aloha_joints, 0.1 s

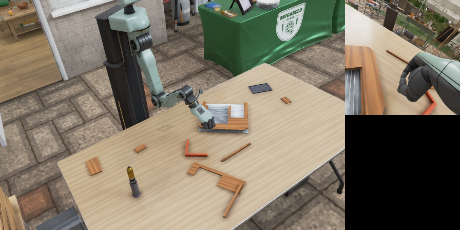R joints 19 10 120 5 -90 9, 598 -123 94, 10 14 -99, 92 -38 4, 0, tips 22 48 128, 25 64 131, 8 52 86, -14 49 77. Torso joints 559. Base. Camera 1238 -1365 1331, -46 63 -63, 85 52 -10
[0.323, 0.179, 2.099, 0.087, -1.579, 0.154, 0.00, 0.022, 0.048, 0.128, 0.025, 0.064, 0.131, 0.008, 0.052, 0.086, -0.014, 0.049, 0.077, 0.559, 0.000, 0.000, 0.000]

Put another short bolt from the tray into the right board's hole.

[0.443, 0.166, 2.120, 0.143, -1.603, 0.082, 0.00, 0.022, 0.048, 0.128, 0.025, 0.063, 0.131, 0.008, 0.052, 0.086, -0.014, 0.049, 0.076, 0.559, 0.000, 0.000, 0.000]
